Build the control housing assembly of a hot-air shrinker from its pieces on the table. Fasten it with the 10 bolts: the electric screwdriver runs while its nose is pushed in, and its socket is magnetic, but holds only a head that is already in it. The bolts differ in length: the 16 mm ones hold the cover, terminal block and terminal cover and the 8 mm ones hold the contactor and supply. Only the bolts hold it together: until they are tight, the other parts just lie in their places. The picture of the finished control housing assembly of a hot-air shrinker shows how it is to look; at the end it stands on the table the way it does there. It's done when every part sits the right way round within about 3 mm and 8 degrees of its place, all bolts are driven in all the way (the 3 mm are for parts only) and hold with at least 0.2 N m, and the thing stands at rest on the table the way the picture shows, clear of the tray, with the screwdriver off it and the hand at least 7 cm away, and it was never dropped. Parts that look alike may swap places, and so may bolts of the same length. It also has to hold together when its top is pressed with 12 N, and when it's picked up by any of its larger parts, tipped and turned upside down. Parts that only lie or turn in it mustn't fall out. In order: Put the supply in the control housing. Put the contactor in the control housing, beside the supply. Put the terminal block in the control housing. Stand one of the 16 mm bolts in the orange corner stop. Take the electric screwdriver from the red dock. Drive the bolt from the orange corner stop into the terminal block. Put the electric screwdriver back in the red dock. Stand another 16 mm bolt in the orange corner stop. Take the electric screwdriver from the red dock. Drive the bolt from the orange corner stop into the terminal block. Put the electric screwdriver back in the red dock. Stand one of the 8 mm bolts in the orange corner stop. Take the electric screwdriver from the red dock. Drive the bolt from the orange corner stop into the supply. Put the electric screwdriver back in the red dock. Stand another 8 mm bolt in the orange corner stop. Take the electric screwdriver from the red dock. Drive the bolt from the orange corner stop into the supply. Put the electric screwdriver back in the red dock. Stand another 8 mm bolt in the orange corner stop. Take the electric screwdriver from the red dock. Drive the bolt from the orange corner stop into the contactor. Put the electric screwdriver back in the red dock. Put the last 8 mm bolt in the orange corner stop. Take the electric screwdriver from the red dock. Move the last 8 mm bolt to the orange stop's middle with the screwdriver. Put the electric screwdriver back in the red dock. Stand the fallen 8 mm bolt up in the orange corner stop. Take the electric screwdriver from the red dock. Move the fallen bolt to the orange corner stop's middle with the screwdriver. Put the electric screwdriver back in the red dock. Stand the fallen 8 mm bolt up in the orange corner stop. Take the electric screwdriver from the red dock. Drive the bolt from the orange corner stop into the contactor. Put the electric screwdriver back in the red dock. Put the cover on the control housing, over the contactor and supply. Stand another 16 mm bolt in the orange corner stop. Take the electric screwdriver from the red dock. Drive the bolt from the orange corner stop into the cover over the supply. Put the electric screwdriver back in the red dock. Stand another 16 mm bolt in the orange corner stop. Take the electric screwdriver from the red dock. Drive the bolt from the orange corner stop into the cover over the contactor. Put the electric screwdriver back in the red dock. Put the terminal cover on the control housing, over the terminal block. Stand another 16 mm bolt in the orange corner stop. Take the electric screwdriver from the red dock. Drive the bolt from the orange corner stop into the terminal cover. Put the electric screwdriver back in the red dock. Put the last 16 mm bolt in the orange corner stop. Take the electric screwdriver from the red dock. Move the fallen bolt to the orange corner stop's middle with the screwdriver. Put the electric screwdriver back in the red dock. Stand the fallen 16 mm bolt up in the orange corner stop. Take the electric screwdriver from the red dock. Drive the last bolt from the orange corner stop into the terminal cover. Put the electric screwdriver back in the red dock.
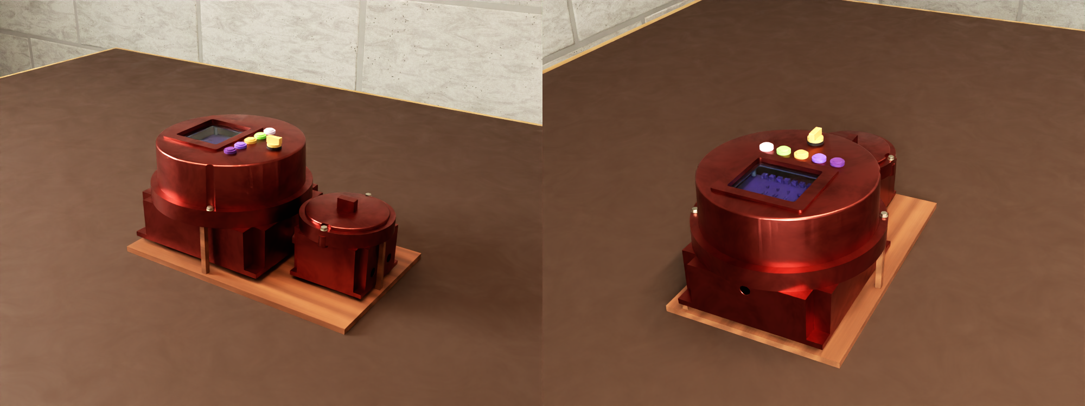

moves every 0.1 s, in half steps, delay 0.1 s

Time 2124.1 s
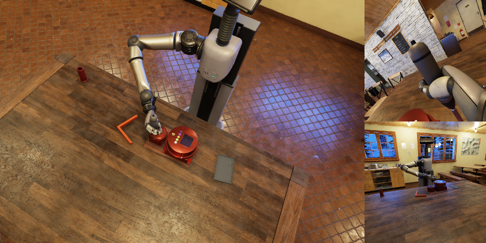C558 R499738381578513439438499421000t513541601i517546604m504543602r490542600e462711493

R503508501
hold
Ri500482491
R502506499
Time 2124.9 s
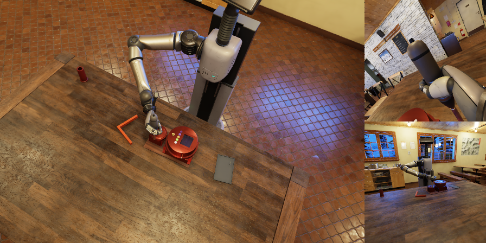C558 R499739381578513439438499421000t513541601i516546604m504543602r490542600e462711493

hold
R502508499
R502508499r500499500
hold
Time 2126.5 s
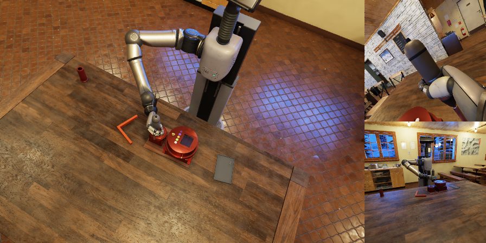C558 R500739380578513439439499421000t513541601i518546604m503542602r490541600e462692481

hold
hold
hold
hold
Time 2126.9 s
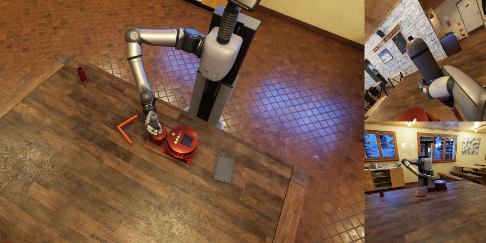C558 R499740381578513439438499421000t513541601i518546604m503542602r490541600e462691481

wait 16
Ri498482490
hold
hold
Rt504516492i498483491
hold
hold
hold
hold
hold
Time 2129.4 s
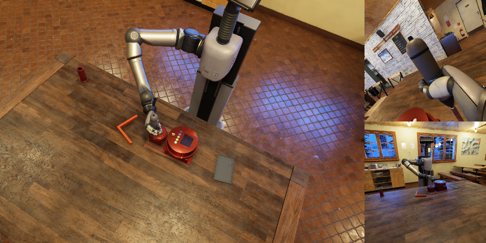C558 R499739381578513439438499421000t513540601i517545604m503542602r490540600e462691481

hold
hold
hold
Rt505516492
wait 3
R502506499
R502506499502504499500
R501508497502506499500
R501508497500506500500
R502508499499506498500
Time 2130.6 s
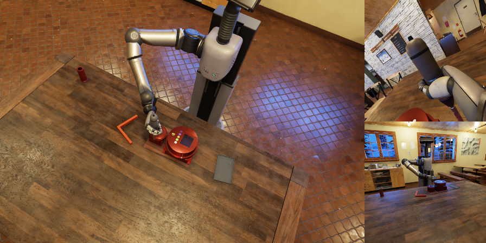C558 R499740380576514437436499423000t513540601i517545604m503542602r490540600e462691481

R500506500499506498500
R500506500501506497500
R500508500502506499500r500499500
R502508499500506500500
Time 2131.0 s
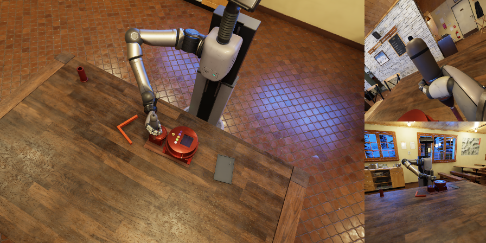C558 R499740380574513434434499425000t513540601i517545604m503542602r490540600e462691481

R502508499500506500500
R501508497499508498500r500498499
hold
R502508499501506497500
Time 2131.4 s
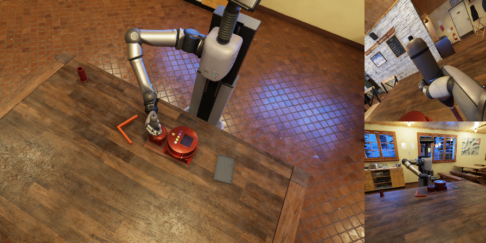C558 R498740380571513431431499428000t513540601i517545604m503542602r490540599e462691480

R502508499501506497500i499482491
R502508499501506497500
R502508499502506499500
hold
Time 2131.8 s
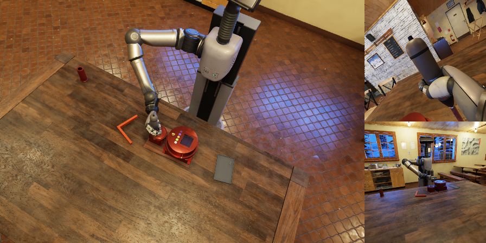C558 R498740380569513429428499430000t513540601i518546604m503542602r490539599e462691480

R502508499499504498500
hold
hold
R502508499501500497500
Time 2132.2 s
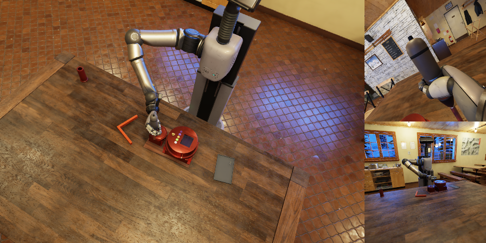C558 R498740379567513427427498432000t514540601i518546604m503542602r490539599e462691479

hold
Re510474470
hold
hold
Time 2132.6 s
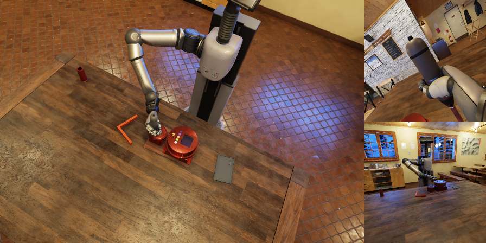C558 R498740379568513427427499432000t514540601i518546604m503542602r490539599e462690478

R502506499501502497500
R500508500501504497500
R502508499499506498500
R503508498499508498500
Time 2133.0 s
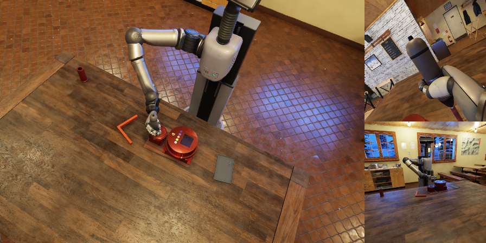C558 R498740379566513426426499433000t514540601i518546604m503542602r490539599e463687476

hold
R502510499502506499500
R502508499502506499500i499481490
R502508499501506497500t504516492
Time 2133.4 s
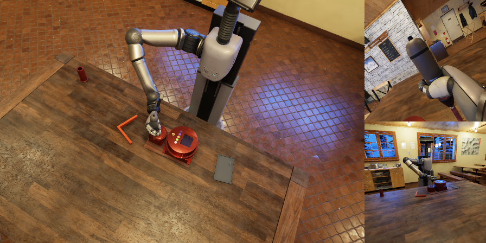C558 R498740379563514424423499436000t514540601i518546604m503542602r490539599e463687475

R502508499501506497500
R502508499499506498500
R502510499499506498500
R502508499501506497500
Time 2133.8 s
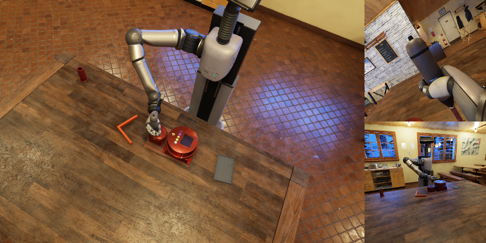C558 R497740379560514421421498439000t513540601i517546604m503542602r490539599e464687474

R502508499501506497500
R502508499501506497500
R503508498499506498500
R503508498499506498500
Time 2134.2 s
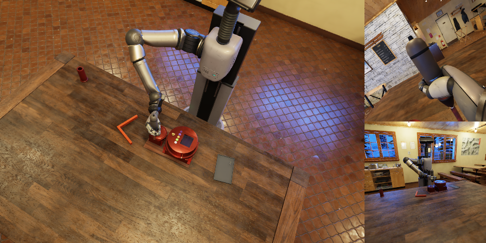C558 R497740378558513419419499442000t513540601i517546604m503542602r490539599e464687473

hold
hold
hold
R503510501501500497500
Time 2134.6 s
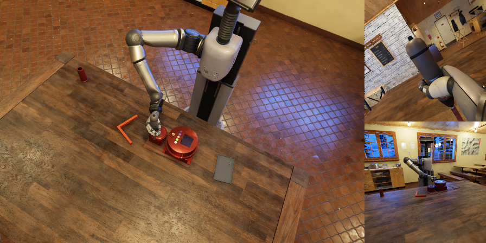C558 R497740378556513418417498444000t513540601i517546604m503542602r490539599e464687472

hold
Re522464456
R502508499t503516492
R501508497502502499500
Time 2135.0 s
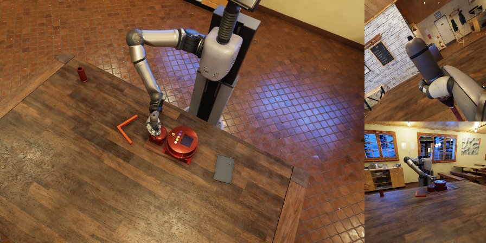C558 R497740379556513418418499443000t513540601i517546604m503542602r490539599e465685471

R501508497501506497500
hold
R502508499499506498500
R503508498499506498500
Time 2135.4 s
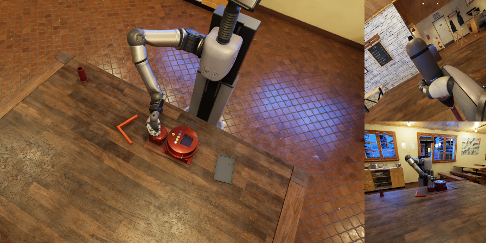C558 R497740378554514417416499446000t513540601i517545604m503542602r490539599e467681467

R503508498499506498500
R502510499501506497500
R502508499501506497500
R502508499501506497500
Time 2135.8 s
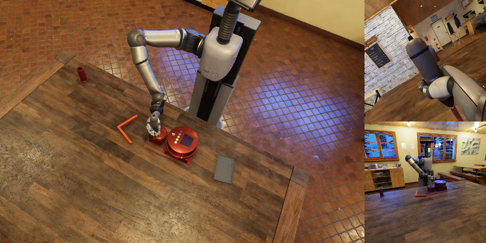C558 R496740378550514415414499449000t513540601i517545604m503542602r490539599e467681466

R503508498499506498500
R503508498499506498500
R503510498499506498500
R502510499501506497500
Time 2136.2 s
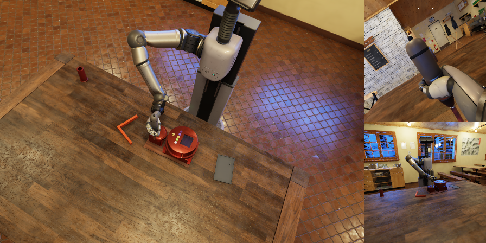C558 R496740378547513413412498452000t513540601i517545604m503542602r490539599e468681465

R502508499501506497500
R502508499499506498500
R502508499499506498500
hold
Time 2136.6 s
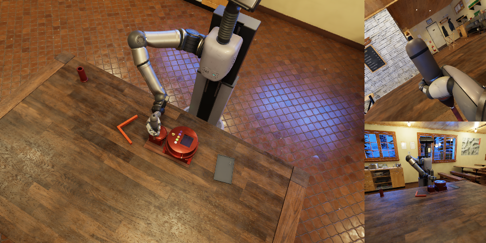C558 R496740377544513411410498456000t513540601i517545604m503542602r490539599e468681464

hold
hold
Rt504516492
hold
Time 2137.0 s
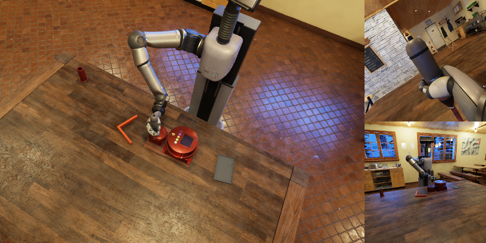C558 R496740377543513411410499457000t513540601i517545604m503542602r490539599e468682464

Re531470455
hold
hold
hold
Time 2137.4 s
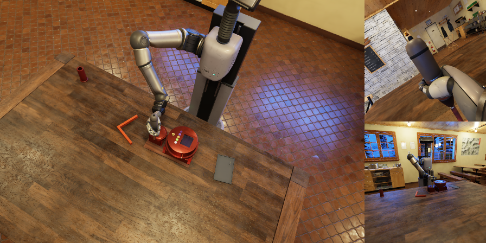C558 R496740377543513411410498457000t513540601i517545604m503542602r490539599e471677459

R501504502
R503498501
R504494500
R503492498
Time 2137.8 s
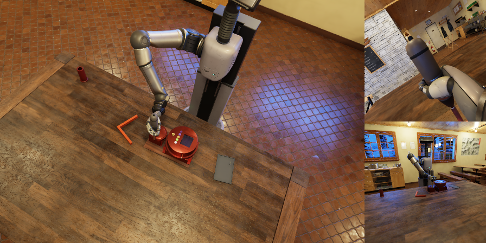C558 R496740377543513411410499457000t513540601i517545604m503542602r490539599e472676458

R503486498
R503482498
R504474495
R503474498
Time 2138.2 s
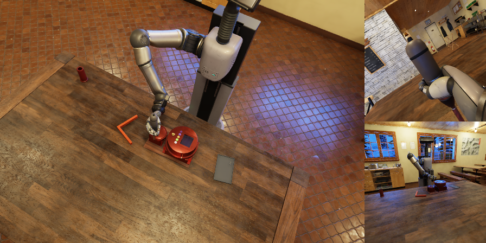C558 R495738377543513411410500457000t512540601i517545604m503542602r490539599e472675459

R504480500r501499500
R503490501
Rt505517492
Rr500499500
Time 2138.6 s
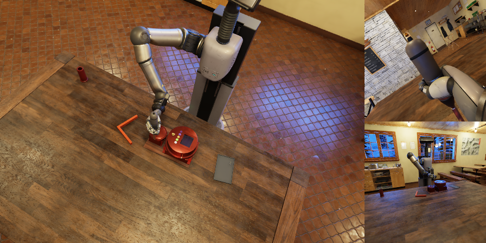C558 R495735377543512411410499457000t512540601i517545604m503542602r490540600e472673461

hold
hold
hold
hold
hold
hold
hold
Rt506517492r500498499
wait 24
Rr501498499
hold
hold
Rr500499500
hold
hold
hold
Rr500498499
hold
hold
hold
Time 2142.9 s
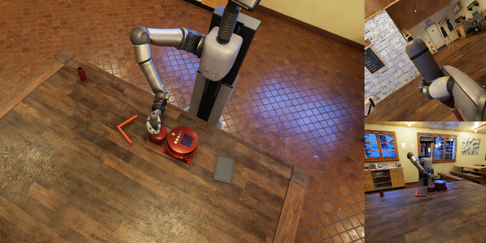C558 R495735377543512411410499457000t513540602i517545604m503542602r490539599e472673461

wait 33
Rt506518491
hold
hold
hold
hold
hold
hold
hold
hold
hold
hold
hold
hold
hold
hold
hold
hold
hold
hold
hold
hold
Rr501498499
hold
hold
Rr500499499
hold
hold
hold
Rr500500501
Ri499481489
hold
Rr500498499
Ri499482490r500497498
hold
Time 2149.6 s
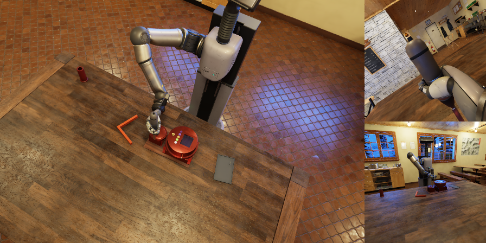C558 R495735377543512411410499457000t513540602i518544603m503542602r490540600e472673461

hold
Rt507518491r501499500
hold
hold
hold
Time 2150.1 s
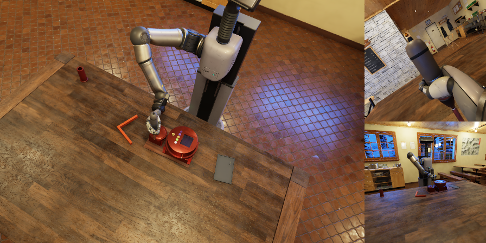C558 R495735377543512411410499457000t513540602i517545603m503542602r491539599e472673461

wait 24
Ri500482491r500499499
R500498493508500497500t506514494i500485493m501500500
R495502480519500493500t506511496i500487494m500501501r499500500
R489506467529500489500t505509497i500487494m500502501r500502501
R487510461535498488500t504508497i500488495r500502501e550442471
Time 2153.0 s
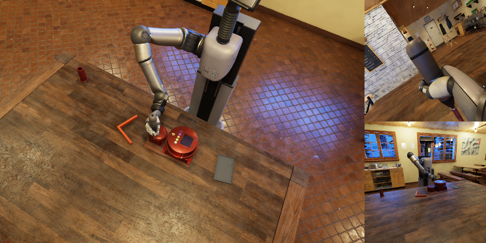C558 R495736374543517411410505457000t514539602i518545604m504542602r490539599e473672461

R488510465533500489500t503508497i499490496m500502501e577430450
R490510473526500493500e586436445
R493512485517502497500t503508497i501490496e562464459
R496514498i500491496
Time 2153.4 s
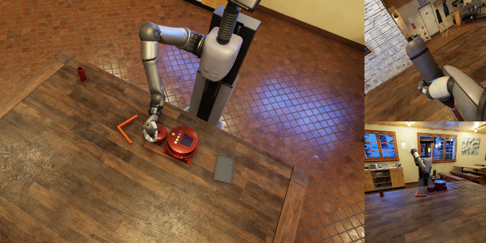C558 R492738368546529416411519458000t513538602i517546604m504544603r490541600e483662454

R499512506t503507498m500501500
hold
Rr500501500
Ri500492497
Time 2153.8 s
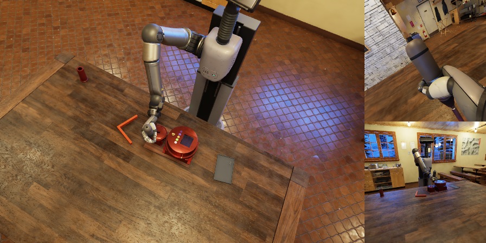C558 R491741369545530416411520459000t513537603i517545604m504545603r490541600e486661451

hold
hold
hold
R503496501i500492497
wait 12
Ri500493497
hold
hold
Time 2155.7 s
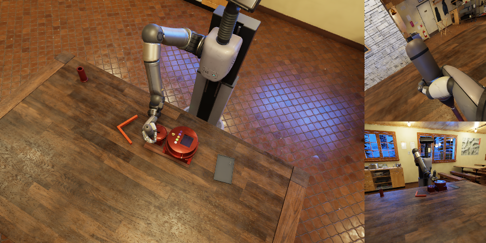C558 R492741369545530416411520459000t513537603i518545604m504545603r490542600e486661451

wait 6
R504496502503500501500
R505494504504500500500
R505492504
hold
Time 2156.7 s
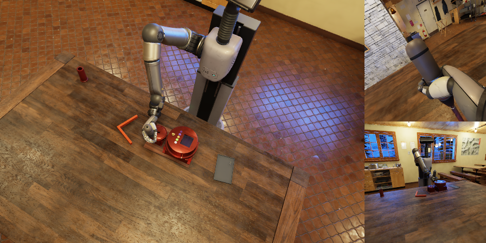C558 R492741369546531417411521459000t513538603i518545604m504545603r490542600e486660451

hold
hold
Ri499493498
hold
hold
hold
Rt503508497
hold
hold
hold
hold
Ri499492497
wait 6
R504500502
hold
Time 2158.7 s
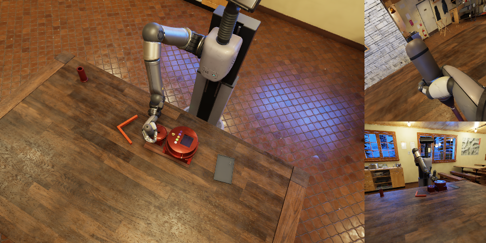C558 R492740369546531417411521459000t514538602i517546604m504545603r490542600e487660451

R504502502
hold
R503500501
R503500501t502507498
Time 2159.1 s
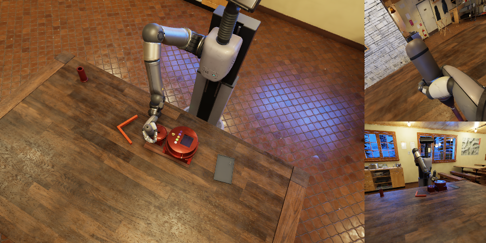C558 R492741369546531417411521459000t514538602i517546604m504545603r490542600e487660451

R503502501
R503496501
Rr500501500
hold
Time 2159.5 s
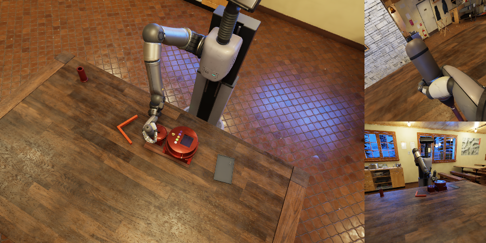C558 R492741369546531417411521459000t513538603i517546604m504545603r490542600e487660450

hold
Rt503508497r499503501
hold
hold
hold
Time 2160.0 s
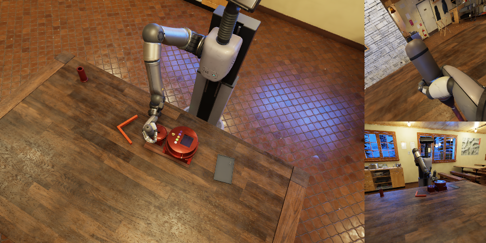C558 R492741369546531417411521459000t513538602i517546604m504545603r490545601e487660451

R503498501
R503500501
R503502501
R504502500
R503502501
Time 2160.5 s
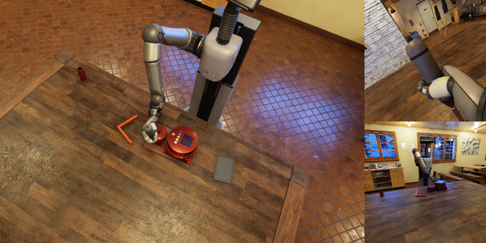C558 R492742369546531417411521459000t513538602i517546604m504545603r489546601e487661450

R503496501
Rt502507498
hold
hold
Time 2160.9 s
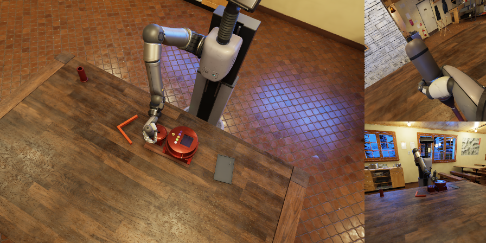C558 R492742369546531417411521459000t513538603i517546604m504545603r489546601e487661450

Rt502508497
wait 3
R501498502
hold
R503500501
R504500502
R504502502
R501496502
hold
hold
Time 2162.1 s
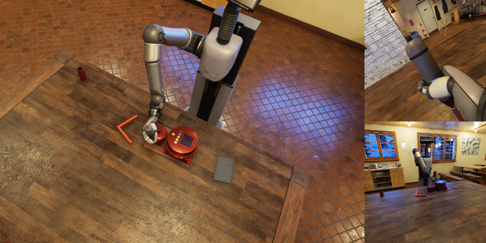C558 R492742369546531417411521459000t513538602i517546604m504545603r489546601e487661450

R503498501
hold
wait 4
R502498503
R505496508497500502500
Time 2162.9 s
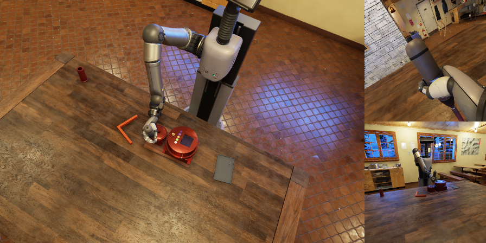C558 R492742369546531417411521459000t513538602i517546604m504545603r489546601e487661450

R508494514492500503500
R512492519487500506500
R514492522484500508500
R513492525480500510500
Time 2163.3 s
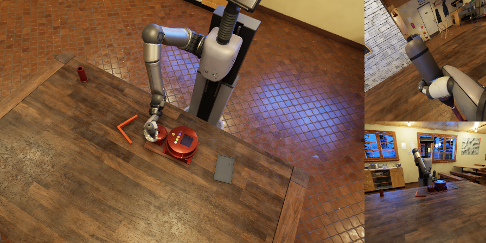C558 R493741371545528415411517458000t513538602i517546604m504545603r489546601e487661450

R511492526479500508500
R513492525479500508500
R512492523481500507500
R512492519484500508500
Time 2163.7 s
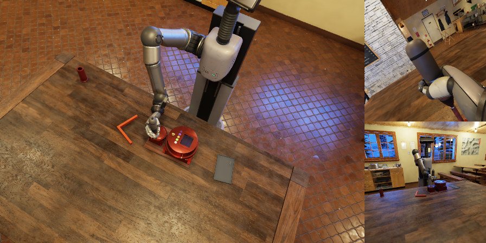C558 R495739375544520412410507457000t513538602i517546604m504545603r489546601e485663450

R509492515487500506500
R508494509
R505494504497500502500
hold
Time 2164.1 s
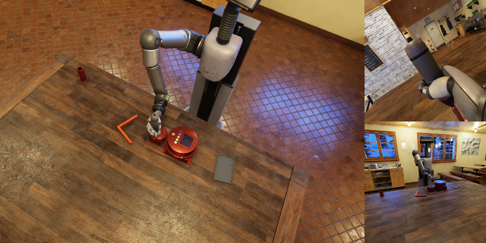C558 R496739378543514411410501456000t513538602i517546604m504545603r489546601e484666449

R503496501
hold
hold
Rt503507498
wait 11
Rt503511496i500490496m500499500
R504500502t504521489i499485492m500496498r501499500
R504504502t505524486i499483491m500495497r501498500
R504508502t505523487i497484492m500496498
